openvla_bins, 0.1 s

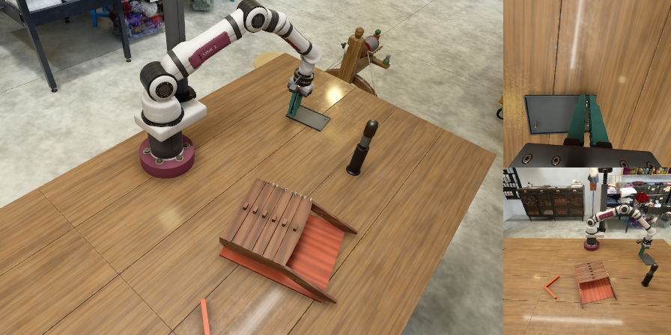R 151 -207 1323, -17 66 74, -80 -53 29, 6. Camera 829, 8 -69 -72

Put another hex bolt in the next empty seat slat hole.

124 135 114 117 125 114 1
